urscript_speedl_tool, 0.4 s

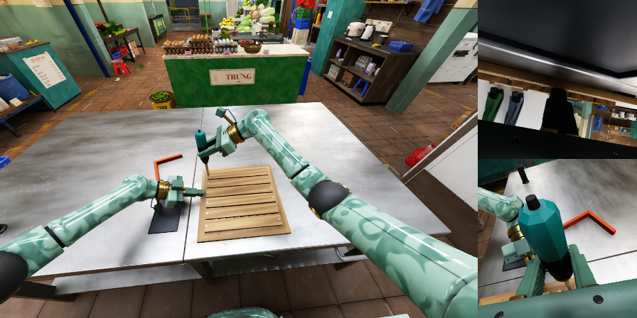R -127 377 417, -86 50 -5, -6 0 100, 32. L -149 531 342, 84 49 23, -27 0 96, 0. Base. Head -6 45. Camera 561, 0 71 71, 100 0 0

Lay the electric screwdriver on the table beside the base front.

speedl(in_tool([-0.002, -0.169, 0.000, 0.00, 0.00, 0.00]), a=5) # right
rq_move(204) # right
speedl(in_tool([0.000, 0.000, 0.000, 0.00, 0.00, 0.00]), a=5) # left
rq_move(255) # left
set_base([0.000, 0.000, 0.000])
set_head([0.00, 0.00])
